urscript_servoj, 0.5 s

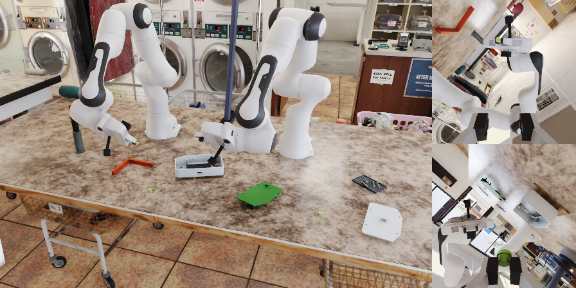R joints -21 13 16 137 67 70 -14, 513 -245 181, -5 91 -42, -67 -34 -66, 11. L joints 3 14 14 137 102 75 -19, 498 39 232, 0 -100 -7, 69 -5 73, 32. Camera 1658 477 808, -85 -28 -44, -31 95 0
servoj([-0.3750, 0.2280, 0.2763, 2.3885, 1.1761, 1.2244, -0.2396]) # right
rq_move(219) # right
servoj([0.0515, 0.2530, 0.2484, 2.3915, 1.7743, 1.3177, -0.3329]) # left
rq_move(154) # left

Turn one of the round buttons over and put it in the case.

servoj([-0.3309, 0.2462, 0.3942, 2.4551, 1.5394, 1.4039, -0.3323]) # right
rq_move(231) # right
servoj([0.1068, 0.3152, 0.3078, 2.3482, 1.8827, 1.3052, -0.3511]) # left
